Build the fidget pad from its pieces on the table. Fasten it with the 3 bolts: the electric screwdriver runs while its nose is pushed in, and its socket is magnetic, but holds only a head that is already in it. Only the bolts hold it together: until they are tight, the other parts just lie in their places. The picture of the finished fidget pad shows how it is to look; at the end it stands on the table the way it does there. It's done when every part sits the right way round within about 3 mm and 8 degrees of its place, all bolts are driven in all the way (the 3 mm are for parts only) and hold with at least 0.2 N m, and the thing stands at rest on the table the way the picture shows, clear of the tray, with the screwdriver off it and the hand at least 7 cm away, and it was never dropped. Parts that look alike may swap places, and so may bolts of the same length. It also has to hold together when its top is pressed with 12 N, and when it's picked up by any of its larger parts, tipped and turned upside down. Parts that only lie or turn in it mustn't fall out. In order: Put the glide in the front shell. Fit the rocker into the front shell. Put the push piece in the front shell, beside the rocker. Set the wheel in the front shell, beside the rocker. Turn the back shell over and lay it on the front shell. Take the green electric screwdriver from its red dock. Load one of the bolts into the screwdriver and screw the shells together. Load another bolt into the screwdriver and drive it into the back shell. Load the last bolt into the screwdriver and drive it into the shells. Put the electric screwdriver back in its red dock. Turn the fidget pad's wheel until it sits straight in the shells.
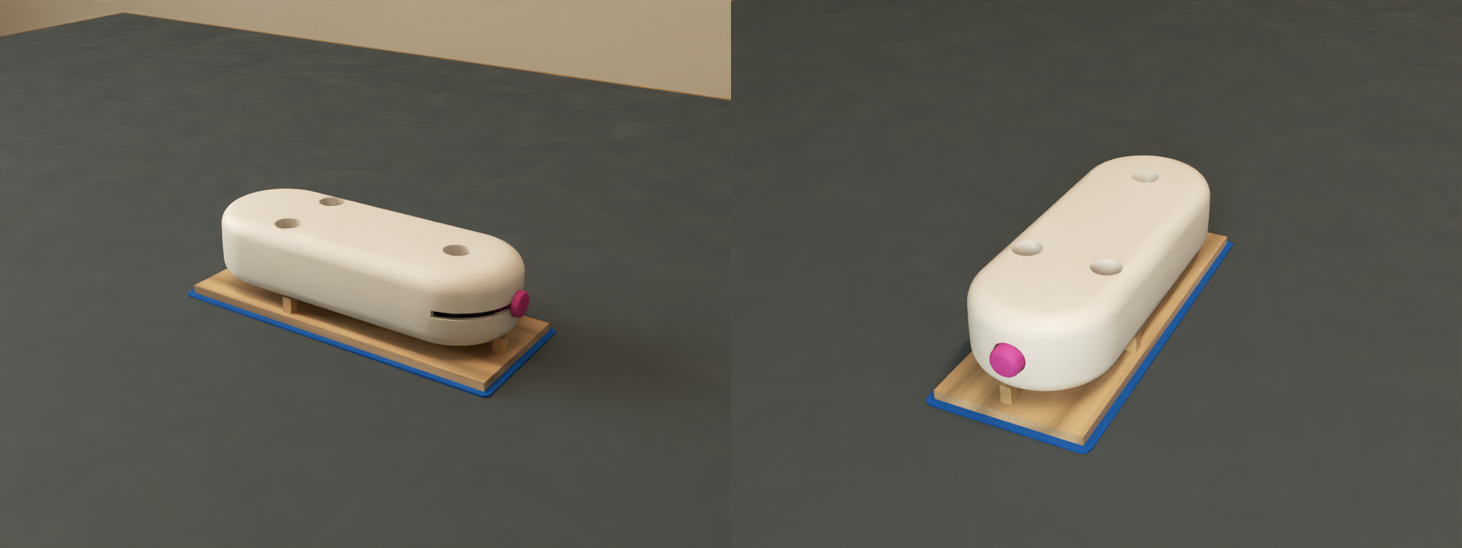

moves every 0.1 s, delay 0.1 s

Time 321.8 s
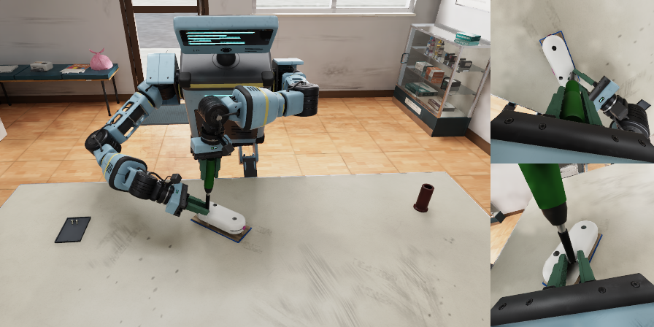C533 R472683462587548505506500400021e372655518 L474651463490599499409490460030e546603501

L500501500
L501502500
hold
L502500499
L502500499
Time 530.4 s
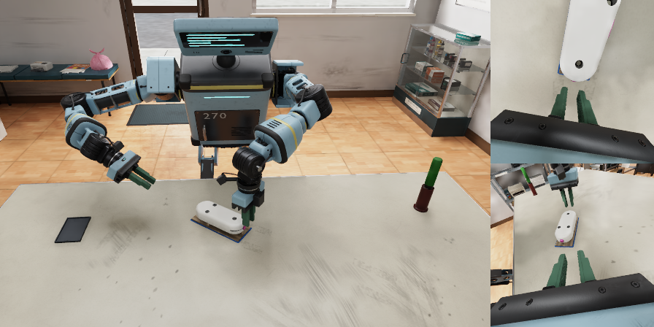C533 R426666474583550475472500404021e340633554 L503682448501600499553500585019e555605501

L464486522
L462486522
L462495524
L462496521
L462501521
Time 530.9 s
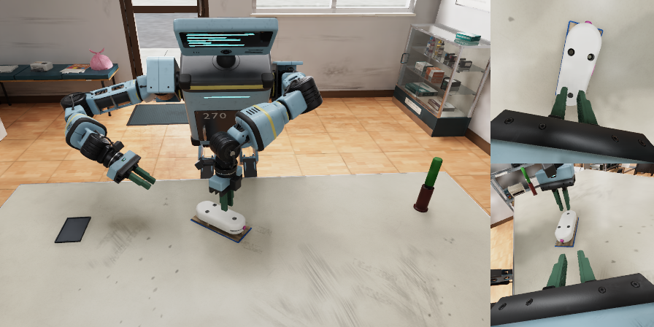C533 R426666474583550475472500404021e340633554 L485675459501600499553500585019e546599502

L463505521e474501501
L463509522
L464511523
L467514523
L473513520
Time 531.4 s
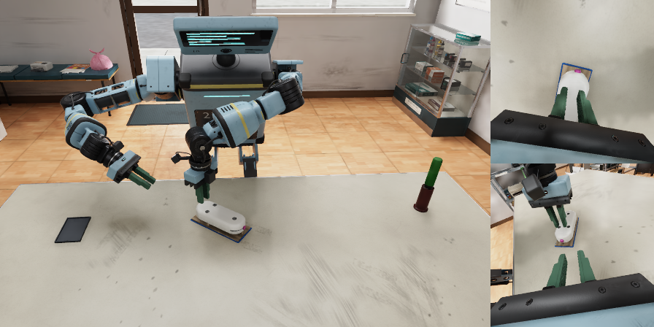C533 R426666474583550475472500404021e340633554 L464679472501600499553500585019e529602503

L481511515e489513500
L489508509
L495504504e499509499
hold
hold
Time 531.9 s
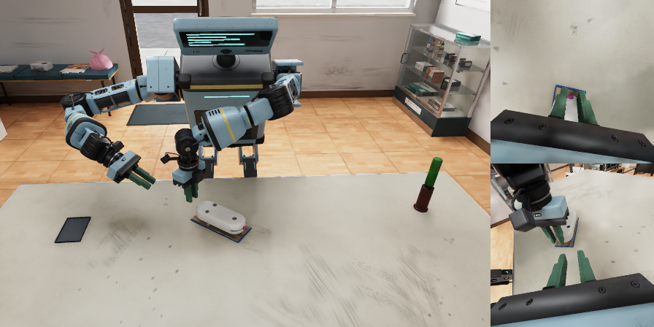C533 R426666474583550475472500404021e340633554 L456684478500600499553500585019e526607503

hold
hold
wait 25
L501502500
L502504499
L504507498
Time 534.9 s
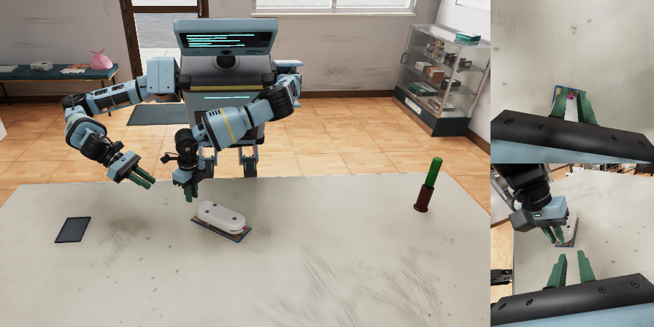C533 R426666474583550475472500404021e340633554 L456684478500600499553500585019e526606503

L504510498
L504511498
L503511498
L503509498
L502507498
